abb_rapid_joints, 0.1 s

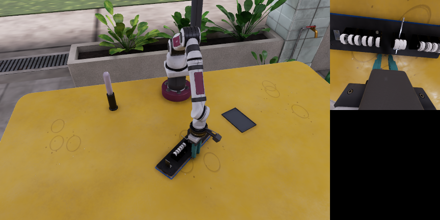R joints 1 50 90 -12 46 126, 451 -12 19, 0 0 -100, -65 76 0, 19. Camera 1053 -237 860, -73 11 -68, 18 98 -2
MoveAbsJ [1.5,50.3,90.2,-12.3,46.0,126.2], vmax, fine, tool0;
g_MoveTo 18.9;

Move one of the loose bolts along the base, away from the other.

MoveAbsJ [1.6,50.7,90.3,-12.1,45.2,126.3], vmax, fine, tool0;
